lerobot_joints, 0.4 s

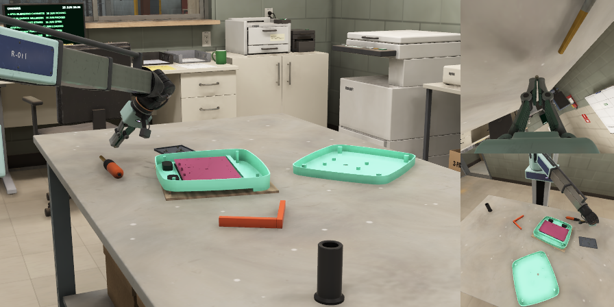R joints -44 77 193 193 41 -81 -61, 536 674 49, -47 46 -75, -88 -24 41, 2. Torso joints 675. Base. Camera 56 -1239 473, 40 89 -23, 91 -41 -1
{"j1.pos": -44.0, "j2.pos": 77.3, "j3.pos": 193.2, "j4.pos": 193.2, "j5.pos": 41.1, "j6.pos": -81.4, "j7.pos": -61.4, "grip.pos": 2, "t1.pos": 675.0, "forward.pos": 0.0, "left.pos": 0.0, "turn_left.pos": 0.0}

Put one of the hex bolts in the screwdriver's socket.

{"j1.pos": -44.2, "j2.pos": 73.7, "j3.pos": 173.2, "j4.pos": 173.2, "j5.pos": 50.3, "j6.pos": -77.3, "j7.pos": -55.4, "grip.pos": 0, "t1.pos": 675.0, "forward.pos": 0.0, "left.pos": 0.0, "turn_left.pos": 0.0}
